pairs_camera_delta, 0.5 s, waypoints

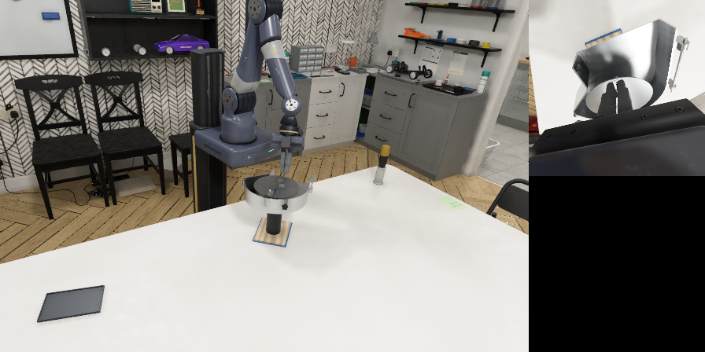R 72 -23 1256, -11 99 9, 97 12 -22, 6. Base. Camera 776, 5 -88 -46

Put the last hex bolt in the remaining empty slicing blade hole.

position x=-1 y=+7 z=+0 grip=-6 | base forward=+0 left=+0 turn_left=+0.0
